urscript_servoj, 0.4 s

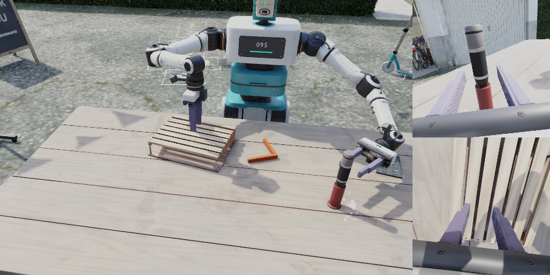R joints 85 45 -75 94 -93 101 -29, 493 -239 153, 0 0 -100, -98 21 0, 44. L joints 48 53 -57 53 -7 51 -109, 671 339 145, 70 -71 -3, -71 -70 0, 61. Torso joints 303. Base. Camera 1634 -20 875, -82 -13 -56, -15 99 0
servoj([1.4865, 0.7871, -1.3152, 1.6470, -1.6194, 1.7692, -0.5064]) # right
rq_move(167) # right
servoj([0.8366, 0.9256, -0.9884, 0.9241, -0.1296, 0.8928, -1.9023]) # left
rq_move(133) # left
set_torso([0.303])
set_base([0.000, 0.000, 0.0000])

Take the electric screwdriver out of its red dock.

servoj([0.9024, 0.8041, -1.0092, 0.7991, -0.1737, 0.8907, -1.8979]) # left
set_base([0.000, 0.000, 0.0001])
